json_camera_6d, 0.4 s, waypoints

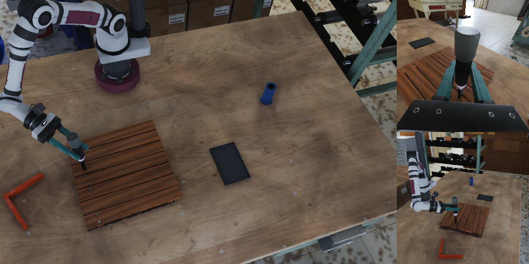R -347 58 1153, 80 59 8, -48 73 -49, 29. Camera 1210, 8 -52 -85
{"arm": {"position": [-0.347, 0.058, 1.153], "rotation": [0.348, -0.354, -0.868, -0.481, 0.727, -0.489], "gripper": 0.029}}

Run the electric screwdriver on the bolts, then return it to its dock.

{"arm": {"position": [-0.347, 0.058, 1.154], "rotation": [0.353, -0.352, -0.867, -0.481, 0.727, -0.491], "gripper": 0.000}}
